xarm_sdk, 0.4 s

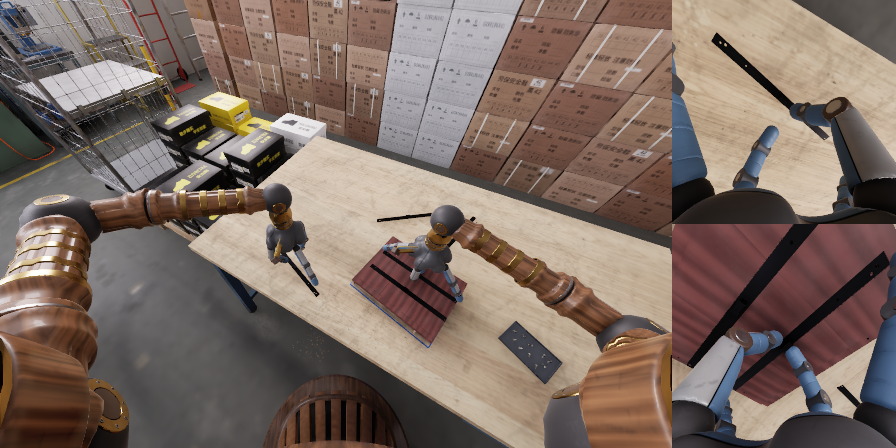R 525 -290 65, 0 0 -100, 73 -68 0, 13, tips 0 -16 179, 142 0 160, 0 16 179, -143 0 160. L 582 160 90, 0 0 -100, -64 77 0, 28, tips 0 24 179, 145 0 158, 0 -24 179, -146 0 157. Base. Head 0 50. Camera 113 -1 829, 64 0 -77, 0 -100 0
right.set_servo_cartesian([524.6, -289.9, 64.7, -179.8, 0.2, 47.1])
right.set_gripper_position(58)
right.move_thumb(0.0, -16.4, 178.8)
right.move_index(142.4, -0.1, 160.4)
right.move_middle(0.4, 16.5, 178.9)
right.move_ring(-143.0, -0.1, 160.1)
left.set_servo_cartesian([582.3, 159.9, 89.5, 179.8, 0.2, -140.5])
left.set_gripper_position(123)
left.move_thumb(0.0, 24.1, 178.6)
left.move_index(145.4, -0.1, 157.6)
left.move_middle(0.1, -23.8, 178.6)
left.move_ring(-146.0, -0.1, 157.4)
base.move(0.0, 0.0, 0.0)
head.move(0.0, 50.1)

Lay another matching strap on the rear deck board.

right.set_servo_cartesian([527.9, -292.4, 73.5, -179.7, 0.2, 47.0])
right.set_gripper_position(78)
right.move_thumb(0.0, -19.5, 178.8)
right.move_index(145.5, -0.1, 157.8)
right.move_middle(0.2, 19.6, 179.0)
right.move_ring(-146.5, -0.1, 157.3)
left.set_servo_cartesian([582.3, 159.8, 89.4, 179.8, 0.2, -140.5])
left.set_gripper_position(124)
left.move_index(145.3, -0.1, 157.9)
left.move_middle(0.1, -24.0, 178.3)
left.move_ring(-145.9, -0.1, 157.5)
head.move(-0.1, 50.2)
